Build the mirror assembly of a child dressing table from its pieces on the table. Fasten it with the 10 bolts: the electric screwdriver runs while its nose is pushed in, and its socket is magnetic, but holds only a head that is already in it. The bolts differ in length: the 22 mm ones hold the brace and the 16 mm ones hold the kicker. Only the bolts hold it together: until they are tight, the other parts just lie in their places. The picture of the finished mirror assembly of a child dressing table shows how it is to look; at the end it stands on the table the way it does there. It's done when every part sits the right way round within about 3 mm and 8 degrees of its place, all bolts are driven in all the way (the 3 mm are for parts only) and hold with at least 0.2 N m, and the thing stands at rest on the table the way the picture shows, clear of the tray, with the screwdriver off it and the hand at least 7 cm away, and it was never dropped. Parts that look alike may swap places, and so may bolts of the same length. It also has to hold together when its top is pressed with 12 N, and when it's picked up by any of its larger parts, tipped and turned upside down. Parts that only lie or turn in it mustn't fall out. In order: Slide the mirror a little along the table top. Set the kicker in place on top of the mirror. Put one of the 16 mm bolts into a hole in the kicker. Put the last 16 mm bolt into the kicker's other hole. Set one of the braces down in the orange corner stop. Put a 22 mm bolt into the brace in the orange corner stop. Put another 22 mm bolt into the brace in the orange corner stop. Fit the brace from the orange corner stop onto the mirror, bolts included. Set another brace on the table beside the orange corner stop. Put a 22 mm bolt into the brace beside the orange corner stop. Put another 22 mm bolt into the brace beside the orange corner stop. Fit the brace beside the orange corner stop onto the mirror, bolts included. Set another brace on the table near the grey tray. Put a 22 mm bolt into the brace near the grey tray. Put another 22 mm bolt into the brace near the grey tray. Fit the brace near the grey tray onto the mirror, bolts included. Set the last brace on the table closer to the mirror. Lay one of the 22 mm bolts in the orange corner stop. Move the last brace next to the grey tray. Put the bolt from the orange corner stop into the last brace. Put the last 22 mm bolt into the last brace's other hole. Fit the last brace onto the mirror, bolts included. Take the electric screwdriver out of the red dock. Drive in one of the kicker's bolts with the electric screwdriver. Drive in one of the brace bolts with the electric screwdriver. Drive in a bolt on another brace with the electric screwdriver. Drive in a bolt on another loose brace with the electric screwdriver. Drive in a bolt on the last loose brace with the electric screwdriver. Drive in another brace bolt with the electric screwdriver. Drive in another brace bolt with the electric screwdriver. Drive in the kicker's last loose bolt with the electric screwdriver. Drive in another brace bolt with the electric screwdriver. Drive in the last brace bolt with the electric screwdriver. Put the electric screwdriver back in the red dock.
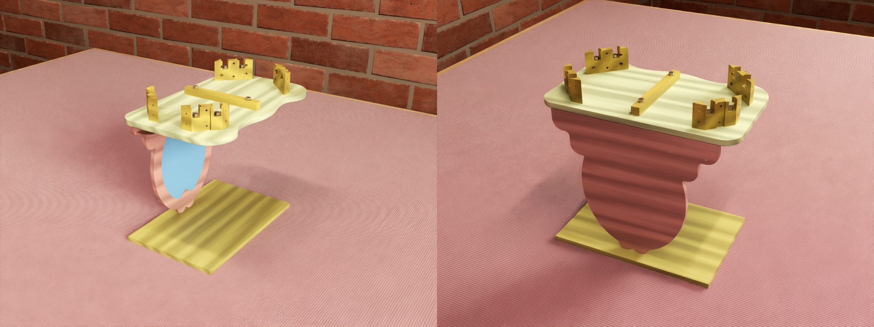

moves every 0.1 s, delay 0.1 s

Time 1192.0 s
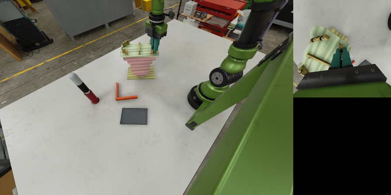C559 R510587380500600500573500432009e573506342

hold
hold
hold
hold
hold
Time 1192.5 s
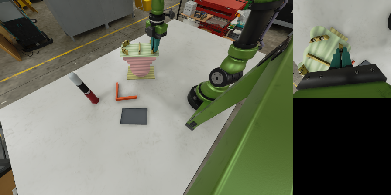C559 R510587380500600500573500432009e573506342

hold
hold
hold
hold
hold
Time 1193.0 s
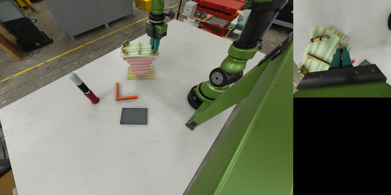C559 R510587380500600500573500432009e573506342

hold
hold
hold
R500501500500500500509
hold
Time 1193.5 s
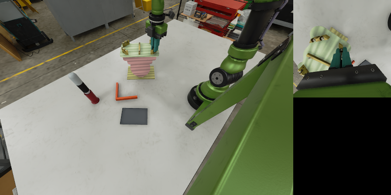C559 R510587380500600500573500432009e573506342

R500500500
hold
hold
hold
hold
